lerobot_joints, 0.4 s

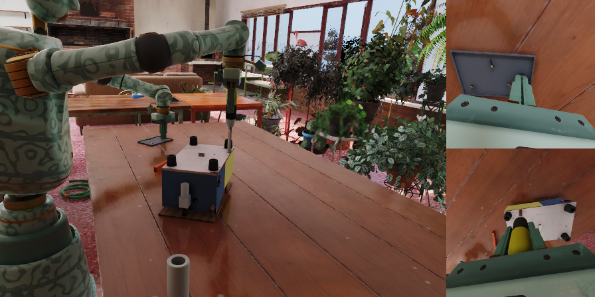R joints 116 35 -94 63 -124 123 16, 621 -285 279, 0 0 -100, -50 -87 0, 33. L joints 85 50 -92 71 -121 88 109, 571 384 16, 0 0 -100, 92 39 0, 2. Torso joints 254. Base. Camera 182 -1217 459, 39 87 -29, 92 -40 4
{"right_j1.pos": 115.8, "right_j2.pos": 34.7, "right_j3.pos": -94.2, "right_j4.pos": 62.9, "right_j5.pos": -124.2, "right_j6.pos": 123.0, "right_j7.pos": 15.8, "right_grip.pos": 30, "left_j1.pos": 85.4, "left_j2.pos": 49.7, "left_j3.pos": -91.9, "left_j4.pos": 70.9, "left_j5.pos": -120.9, "left_j6.pos": 87.6, "left_j7.pos": 109.4, "left_grip.pos": 1, "t1.pos": 253.6, "forward.pos": 0.0, "left.pos": 0.0, "turn_left.pos": 0.0}

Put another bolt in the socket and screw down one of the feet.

{"right_j1.pos": 115.1, "right_j2.pos": 35.1, "right_j3.pos": -94.0, "right_j4.pos": 63.4, "right_j5.pos": -124.1, "right_j6.pos": 122.3, "right_j7.pos": 16.4, "right_grip.pos": 20, "left_j1.pos": 85.5, "left_j2.pos": 49.7, "left_j3.pos": -91.9, "left_j4.pos": 70.8, "left_j5.pos": -120.9, "left_j6.pos": 87.6, "left_j7.pos": 109.3, "left_grip.pos": 0, "t1.pos": 253.3, "forward.pos": 0.0, "left.pos": 0.0, "turn_left.pos": 0.0}
